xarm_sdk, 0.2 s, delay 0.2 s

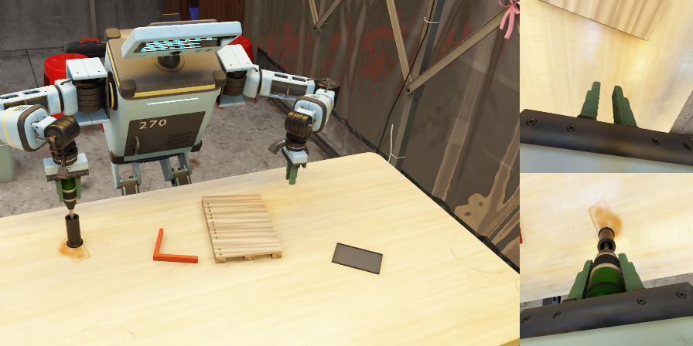R 375 -372 177, 0 0 -100, 0 -100 0, 37. L 419 329 123, 0 0 -100, -99 13 0, 20. Base. Camera 1780 -519 1150, -74 40 -54, 42 90 9
right.set_servo_cartesian([375.2, -371.8, 176.8, 180.0, 0.1, 0.1])
right.set_gripper_position(287)
left.set_servo_cartesian([418.5, 329.4, 122.9, -179.8, -0.1, -97.3])
left.set_gripper_position(153)
base.move(0.0, 0.0, 0.0)

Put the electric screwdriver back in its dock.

right.set_servo_cartesian([376.4, -372.6, 143.9, 180.1, 0.0, 0.0])
right.set_gripper_position(2)
left.set_servo_cartesian([418.5, 329.5, 122.8, -179.8, -0.1, -97.3])
base.move(0.1, 0.1, 0.0)
